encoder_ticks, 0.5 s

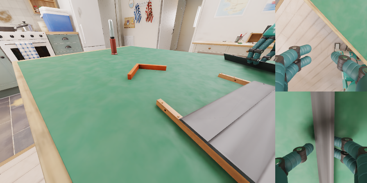R joints 101 75 -82 41 106 -83 -108, 598 -549 31, 0 4 -100, -10 99 4, 28, tips 0 -22 144, 12 23 146, -12 23 146. L joints 112 109 -57 111 -66 107 -54, 400 400 258, 0 0 -100, 3 -100 0, 34, tips 0 26 145, 12 -25 147, -12 -25 147. Torso joints 358. Base. Camera 181 -1 139, 84 -1 -54, -1 -100 0
3192,2903,1118,2516,3256,1109,823,28,0,-22,144,12,23,146,-12,23,146,3321,3293,1399,3314,1301,3263,1435,34,0,26,145,12,-25,147,-12,-25,147,358,0,0,2048

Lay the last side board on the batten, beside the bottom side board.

3193,2902,1119,2512,3256,1107,820,10,0,-10,141,12,13,144,-12,14,144,3321,3293,1399,3314,1301,3263,1435,34,0,26,145,12,-25,146,-12,-25,147,358,0,0,2048
